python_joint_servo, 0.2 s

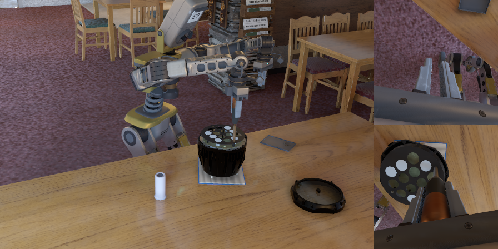R joints 120 34 -106 74 113 -98 -12, 511 -210 306, 1 0 -100, 77 -64 0, 31. L joints 92 69 -71 114 100 -109 42, 375 310 244, 0 0 -100, -9 -100 0, 14. Torso joints 350. Base. Camera 1213 -1585 991, -50 75 -44, 82 57 2
right.servo_j([2.090, 0.596, -1.851, 1.299, 1.973, -1.702, -0.206])
right.gripper.move(0.031)
left.servo_j([1.609, 1.197, -1.238, 1.981, 1.737, -1.903, 0.727])
left.gripper.move(0.014)
torso.move(0.350)
base.move(0.000, 0.000, 0.000)

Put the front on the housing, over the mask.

right.servo_j([2.092, 0.591, -1.849, 1.289, 1.973, -1.711, -0.210])
right.gripper.move(0.000)
left.servo_j([1.609, 1.196, -1.238, 1.979, 1.737, -1.904, 0.728])
